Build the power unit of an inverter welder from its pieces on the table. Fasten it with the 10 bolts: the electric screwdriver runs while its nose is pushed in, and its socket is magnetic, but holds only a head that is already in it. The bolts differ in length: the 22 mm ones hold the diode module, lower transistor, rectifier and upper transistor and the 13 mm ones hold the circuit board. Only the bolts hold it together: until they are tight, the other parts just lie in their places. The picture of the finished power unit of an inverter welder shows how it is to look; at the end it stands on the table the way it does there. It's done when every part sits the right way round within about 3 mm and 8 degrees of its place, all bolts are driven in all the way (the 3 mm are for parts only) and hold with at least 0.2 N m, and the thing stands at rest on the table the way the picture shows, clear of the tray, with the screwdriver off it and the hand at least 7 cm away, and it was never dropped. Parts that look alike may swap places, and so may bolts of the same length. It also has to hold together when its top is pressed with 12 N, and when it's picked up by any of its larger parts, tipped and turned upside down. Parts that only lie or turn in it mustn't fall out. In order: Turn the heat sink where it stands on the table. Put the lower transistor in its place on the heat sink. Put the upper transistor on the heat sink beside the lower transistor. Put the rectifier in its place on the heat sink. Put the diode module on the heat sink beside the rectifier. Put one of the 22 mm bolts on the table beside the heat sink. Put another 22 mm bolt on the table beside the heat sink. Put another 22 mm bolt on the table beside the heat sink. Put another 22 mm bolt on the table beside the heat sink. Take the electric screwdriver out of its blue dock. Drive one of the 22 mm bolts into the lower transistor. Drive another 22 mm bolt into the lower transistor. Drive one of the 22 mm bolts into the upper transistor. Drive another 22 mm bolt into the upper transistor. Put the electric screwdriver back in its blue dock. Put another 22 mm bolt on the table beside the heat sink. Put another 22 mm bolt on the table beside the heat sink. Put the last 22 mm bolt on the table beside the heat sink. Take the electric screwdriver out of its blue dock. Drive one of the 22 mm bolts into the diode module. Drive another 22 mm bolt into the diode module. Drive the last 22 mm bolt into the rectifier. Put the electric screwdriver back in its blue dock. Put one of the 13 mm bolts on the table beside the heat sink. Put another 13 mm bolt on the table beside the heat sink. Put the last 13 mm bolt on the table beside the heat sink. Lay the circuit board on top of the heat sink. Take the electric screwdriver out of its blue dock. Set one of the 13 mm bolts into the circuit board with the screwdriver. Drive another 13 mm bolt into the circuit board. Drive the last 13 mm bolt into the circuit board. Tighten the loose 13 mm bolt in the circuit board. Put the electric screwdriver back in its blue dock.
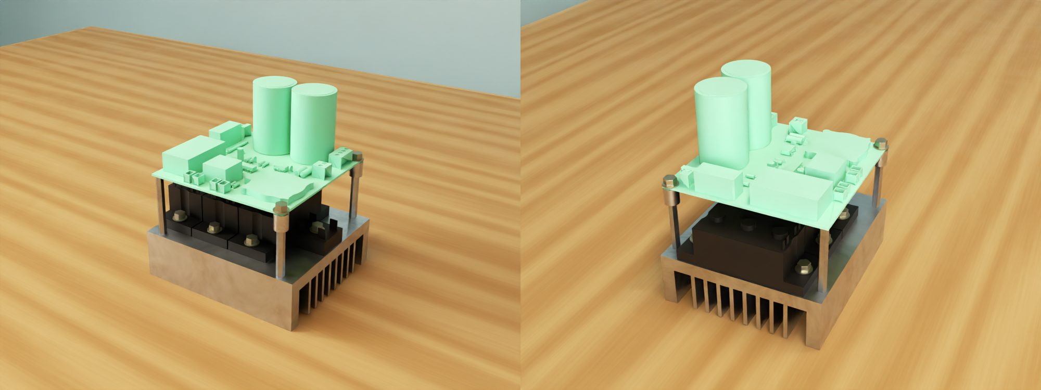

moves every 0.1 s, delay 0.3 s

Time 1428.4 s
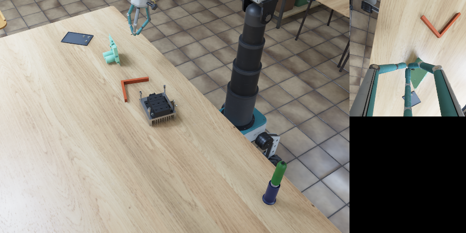C547 R458751617479598495409479466006t500489699i507504698m492505698e497658708

B499571500
B499568500
B500564500
B500561500
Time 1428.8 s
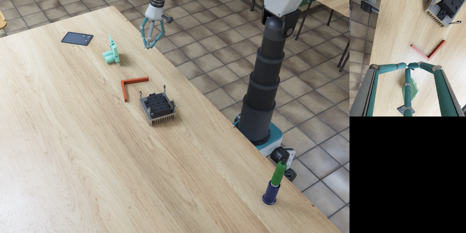C547 R475751590478598495409478466006t500489699i507504698m492505698e515658681

B499558501
Rm502498499 B499554501
B500551500
B500547500
